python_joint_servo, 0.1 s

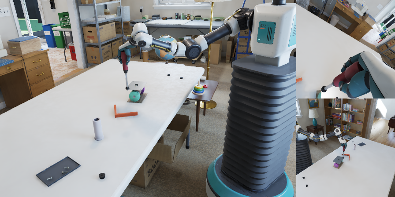R joints 57 25 55 -19 -88 54, 587 -564 270, 4 -7 -100, 25 -96 7, 22, tips 15 31 123, 23 67 125, 6 70 125, -10 43 56, -22 42 51. Torso joints 357. Base. Camera 1284 648 682, -52 -74 -43, -81 59 -4
arm.servo_j([0.997, 0.433, 0.955, -0.339, -1.533, 0.947])
arm.gripper.move(0.022)
arm.move_thumb(0.015, 0.031, 0.123)
arm.move_index(0.023, 0.067, 0.125)
arm.move_middle(0.006, 0.070, 0.125)
arm.move_ring(-0.010, 0.043, 0.056)
arm.move_little(-0.022, 0.042, 0.051)
torso.move(0.357)
base.move(0.000, 0.000, 0.000)

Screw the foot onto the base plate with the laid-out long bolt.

arm.servo_j([1.001, 0.434, 0.960, -0.339, -1.539, 0.943])
arm.gripper.move(0.008)
arm.move_thumb(0.016, 0.048, 0.117)
arm.move_index(0.022, 0.060, 0.123)
arm.move_middle(0.006, 0.060, 0.121)
arm.move_little(-0.021, 0.041, 0.051)
